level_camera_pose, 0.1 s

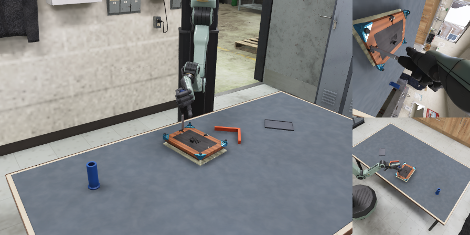R -13 655 1447, -76 38 -52, 58 6 -81, 0, tips 81 114 94, 28 40 87, 7 37 71, -16 37 60. Base. Camera 836, 0 44 90, 100 -1 0
R497664612424538448558506419000t500500500i500500500m500500500r500500500 B500500500

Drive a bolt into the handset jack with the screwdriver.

R497665612423538448558507419000t498500501i500501493m500504498r500502498
